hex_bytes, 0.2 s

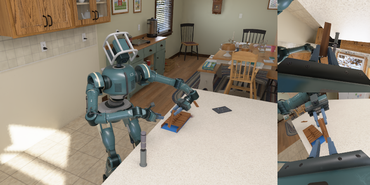R 151 791 1445, 78 40 48, 49 8 -87, 25. L 249 791 1499, -76 45 -47, 52 -1 -85, 25. Base. Camera 985, 0 39 92, 100 0 0

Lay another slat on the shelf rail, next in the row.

8108098B37FD856726CD87B57E284B7F974F7DED12800800800
